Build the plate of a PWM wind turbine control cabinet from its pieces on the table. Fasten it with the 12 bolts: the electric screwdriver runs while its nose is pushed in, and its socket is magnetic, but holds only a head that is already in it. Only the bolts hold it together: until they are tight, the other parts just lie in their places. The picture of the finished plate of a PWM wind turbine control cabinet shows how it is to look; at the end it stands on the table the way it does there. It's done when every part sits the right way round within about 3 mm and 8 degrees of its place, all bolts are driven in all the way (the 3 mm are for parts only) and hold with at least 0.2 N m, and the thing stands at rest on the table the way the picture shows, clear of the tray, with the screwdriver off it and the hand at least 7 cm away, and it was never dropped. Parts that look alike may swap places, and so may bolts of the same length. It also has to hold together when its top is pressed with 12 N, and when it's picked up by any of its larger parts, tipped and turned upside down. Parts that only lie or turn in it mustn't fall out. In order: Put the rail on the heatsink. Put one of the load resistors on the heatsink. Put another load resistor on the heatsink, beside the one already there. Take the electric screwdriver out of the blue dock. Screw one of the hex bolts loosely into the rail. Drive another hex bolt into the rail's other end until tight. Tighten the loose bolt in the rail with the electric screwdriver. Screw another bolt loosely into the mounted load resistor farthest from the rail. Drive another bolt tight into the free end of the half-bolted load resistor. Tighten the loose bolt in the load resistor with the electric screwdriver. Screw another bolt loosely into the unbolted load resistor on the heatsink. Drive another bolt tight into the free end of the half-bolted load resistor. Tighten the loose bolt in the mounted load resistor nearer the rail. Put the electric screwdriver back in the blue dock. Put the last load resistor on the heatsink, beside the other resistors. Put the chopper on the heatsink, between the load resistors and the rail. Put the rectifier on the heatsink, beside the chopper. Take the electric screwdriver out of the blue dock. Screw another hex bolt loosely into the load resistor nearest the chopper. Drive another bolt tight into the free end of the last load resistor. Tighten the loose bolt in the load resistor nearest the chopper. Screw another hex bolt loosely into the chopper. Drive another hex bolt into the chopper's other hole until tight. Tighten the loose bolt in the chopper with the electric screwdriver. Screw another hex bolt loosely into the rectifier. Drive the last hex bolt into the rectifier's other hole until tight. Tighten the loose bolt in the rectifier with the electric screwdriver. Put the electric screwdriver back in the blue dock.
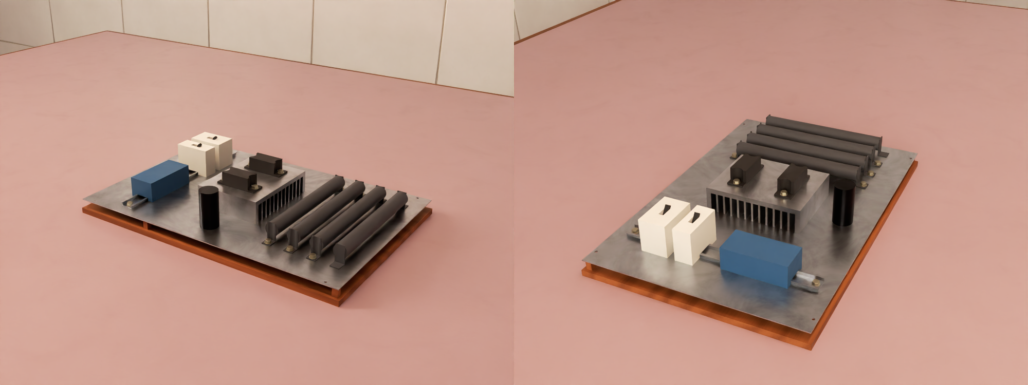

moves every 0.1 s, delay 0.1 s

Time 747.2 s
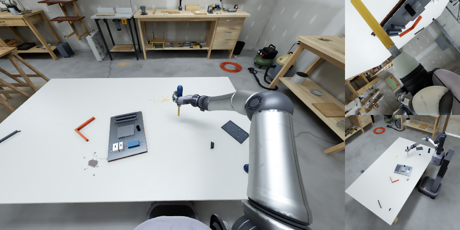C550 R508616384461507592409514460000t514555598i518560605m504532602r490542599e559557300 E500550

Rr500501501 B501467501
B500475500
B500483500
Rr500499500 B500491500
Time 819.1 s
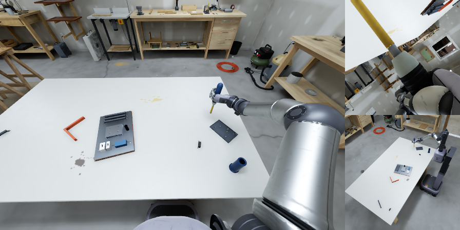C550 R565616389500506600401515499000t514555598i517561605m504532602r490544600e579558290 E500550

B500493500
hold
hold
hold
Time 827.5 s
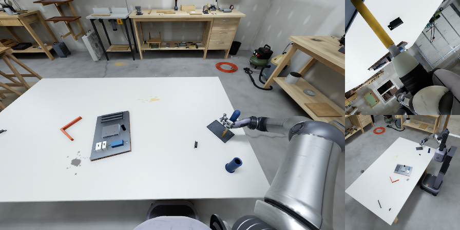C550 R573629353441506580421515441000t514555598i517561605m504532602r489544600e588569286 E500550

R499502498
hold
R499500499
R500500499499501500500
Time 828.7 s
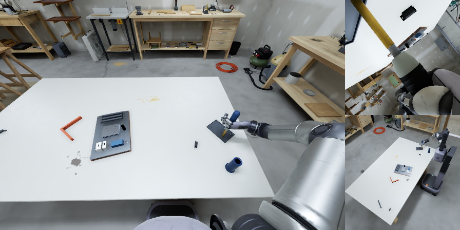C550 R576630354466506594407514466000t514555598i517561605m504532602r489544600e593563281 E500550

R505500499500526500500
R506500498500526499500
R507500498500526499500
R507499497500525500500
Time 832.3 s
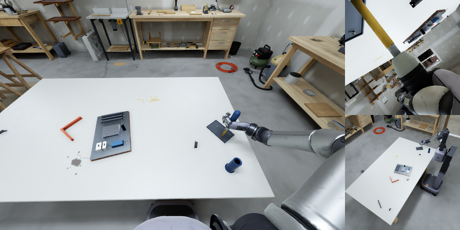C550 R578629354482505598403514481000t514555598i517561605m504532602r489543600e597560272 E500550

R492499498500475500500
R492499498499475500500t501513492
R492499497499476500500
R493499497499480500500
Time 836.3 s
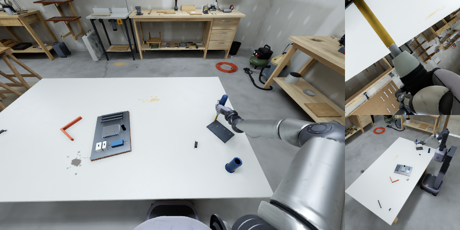C550 R579630381543506590411515542000t514555598i518560605m504532602r490542600e591566283 E500550

R505499504r500501501
R504499503r500502501
hold
R501499501r500501500
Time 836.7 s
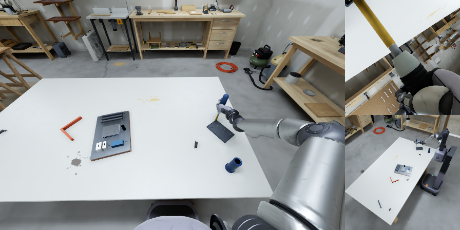C550 R581630382543506590410515542000t514555598i518560605m504532602r490544601e591567284 E500550

Rm500497498r500499499
R500499500r500498499
Rr500497499
hold
Rr500500499
Rt502514491r500502500
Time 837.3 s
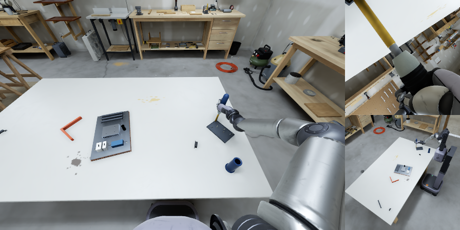C550 R581630383543506590411515542000t514555598i518560605m504532602r490543600e591567284 E500550

Rr500501500
Rr500499500
R499498499
R499496498500500500500t502513492
R499494497
R498492496500499501500
R498490496t502514491
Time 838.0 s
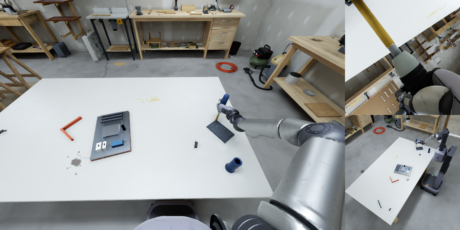C550 R581630382543506590411515542000t514555598i518560605m504532602r490543600e591567283 E500550

R498491496
R498493497
R497496497499498499500
R496499495498495497500t502513492
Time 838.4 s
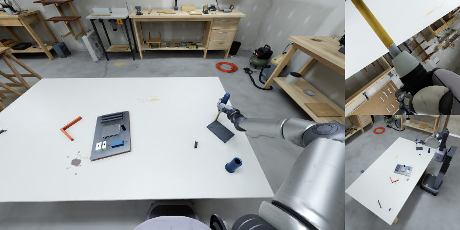C550 R581627381543506590410514541000t514556598i518560605m504532602r490543600e592565282 E500550

R494500493497491495500
R492501490495487493500e506497493
R489503487494483491500t502514491
R488504485493480489500
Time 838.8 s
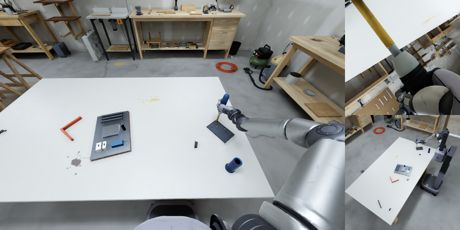C550 R579628380535507593408519534000t514555598i518560605m504532602r490543600e593564280 E500550

R487504484492479489500
R487503485492478488500
R486503485491478488500t502513492
R486504485492478488500
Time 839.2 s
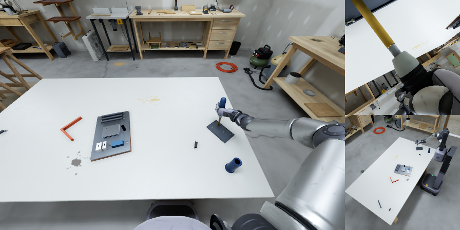C550 R575630375515511598406532511000t514556598i518561605m504532602r490543600e593561279 E500550

R486504485492479488500
R487505485493479488500r500501500
R488505485494479487500t502514491
R488505485496478486500
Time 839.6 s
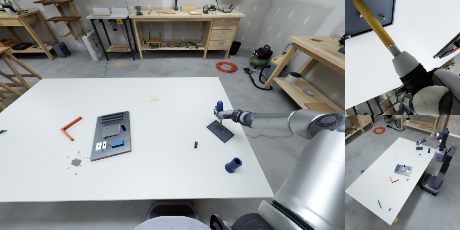C550 R570632371493519598411544486000t514555598i518560605m504532602r490543600e588556282 E500550

R487504485498478486500r500499500
R486505485499478486500t502513492
R486505485500478486500
R486505486500478486500
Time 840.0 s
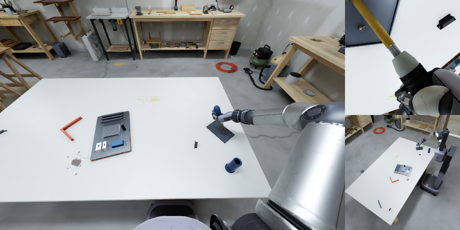C550 R566634366474524593425556464000t514556598i518561605m504532602r490543600e582553286 E500550

R486504486501479486500
R485503487501479486500t502514491r500501500
R485503487501478486500
R485504487501478486500
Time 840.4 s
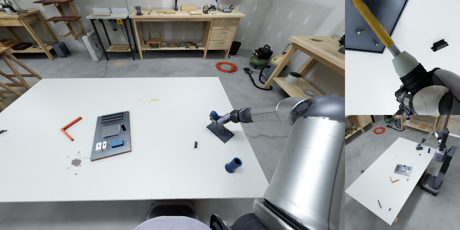C550 R561636362456529585445567450000t514555598i518561605m504532602r490543600e577551289 E500550

R485505487502478486500r500499500
R486506486504479487500t501513492
R486505486506478487500e490496502
R486504486507478488500
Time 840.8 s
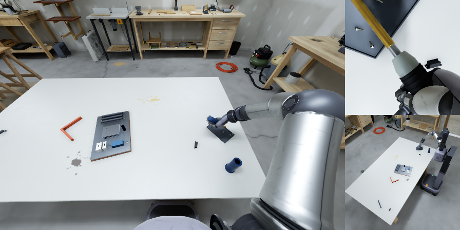C550 R556638358442534574469575441000t514555598i518561605m504532602r490543600e572549291 E500550

R486504486507478488500
R486504487508479488500t502514491r500501500
R486505487508479488500e483493505
R487506488508479489500
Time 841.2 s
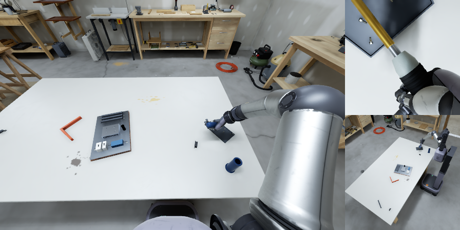C550 R552639353430537561493582443000t514555598i518561605m504532602r490543600e569547291 E500550

R489509489507481490500r500499500
R491514491506483491500t501513492e485503508
R494519494506486493500e487509510
R496524497505488494500
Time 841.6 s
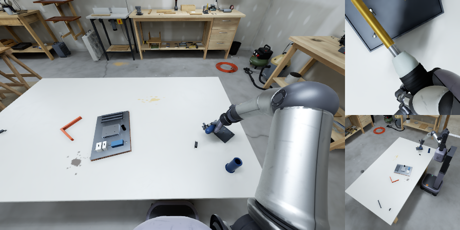C550 R548643350422541548514586451000t514556598i518561605m504532602r490544600e565546293 E500550

R498525499505490495500
R499522499504492496500t502514491
R499516499503494497500
R499510499
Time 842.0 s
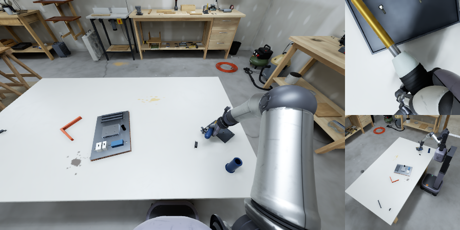C550 R547651349419542541525587458000t514555598i518561605m504532602r490543600e563551296 E500550

R499505499t501513492
hold
hold
hold
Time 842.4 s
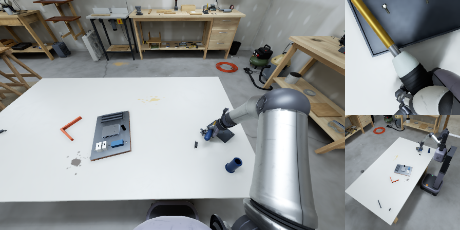C550 R547654349418543539527588460000t514555598i518561605m504532602r490543600e563553297 E500550

Rt502514491
hold
hold
R499498499t501513492
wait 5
R499499499501500499500
R500500500
R500502501
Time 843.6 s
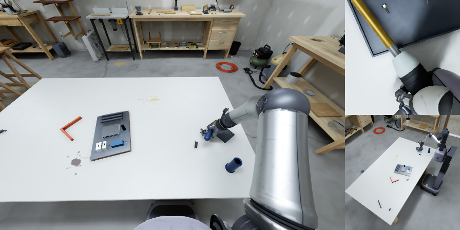C550 R547654349419543539527588461000t514555598i518561605m504532602r490543600e563553297 E500550

R500502502501499499500
R499502502
hold
hold
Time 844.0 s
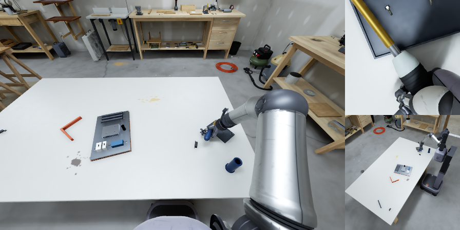C550 R547655350418543539528588462000t514555598i518561605m504532602r490543600e563554298 E500550

hold
hold
R499499499
Rt502514491
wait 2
R500499500t501513492
R501499501
R502498502
hold
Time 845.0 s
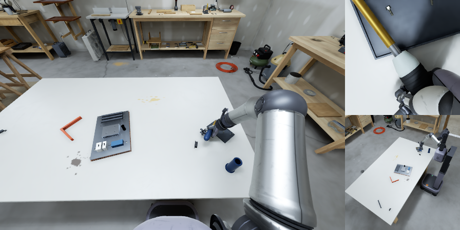C550 R547655350419543539528588462000t514555598i518561605m504532602r490543600e563555298 E500550

hold
hold
hold
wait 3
R499499499
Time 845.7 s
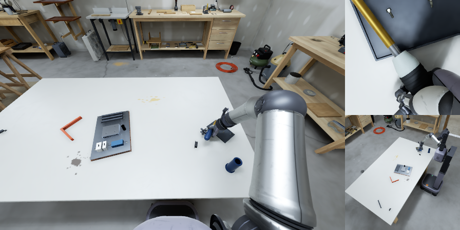C550 R548655351419543540528588462000t514555598i517561605m504532602r490543600e563555298 E500550

R497499498
R496499498502501503500
R497497499506503508500
R499496500507504510500
R502496502t502514491
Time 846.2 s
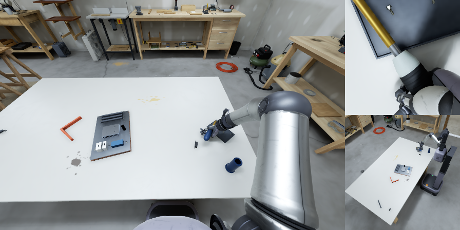C550 R547655350418538542523591464000t514555598i518561605m504532602r490543600e565555297 E500550

R502497502503502504500
hold
Rt501513492m500496498
hold
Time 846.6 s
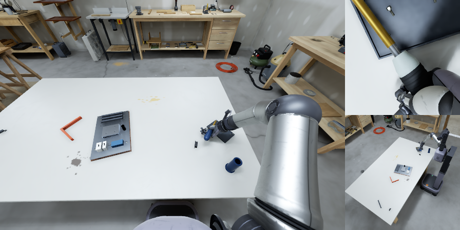C550 R548654351417532546517593467000t514556598i518561605m504532602r490543600e570556296 E500550

hold
hold
hold
hold
R499499499t502514491
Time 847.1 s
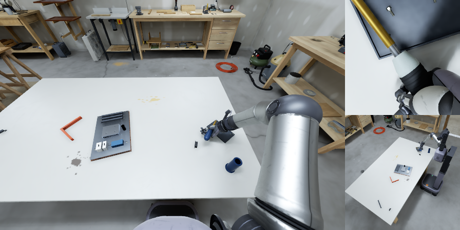C550 R548654351417531546517593467000t514555598i517561605m504532602r490543600e571556295 E500550

R497499498
R497498498503501504500
R497496499506503510500t501513492m501496497
R500496500506504510500
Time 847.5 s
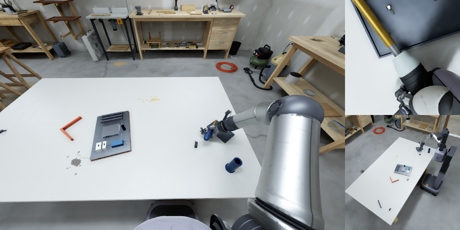C550 R547654351417529547515594469000t514556598i518561605m504532602r490543600e571556295 E500550

R502496501504503507500m501495497
R502497502m501495497
hold
hold
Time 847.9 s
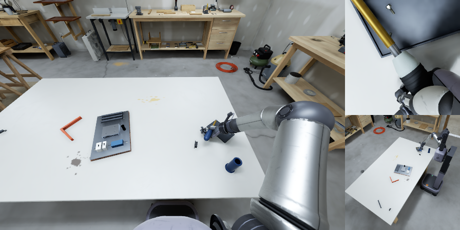C550 R547653352416520551507596473000t513555598i517561605m504531601r490543600e577558293 E500550

R500499500t503514491
hold
Rm500496498
Rt502513492
hold
R498499499m500497498
R497499498501500501500
R497497498504502506500t502514491
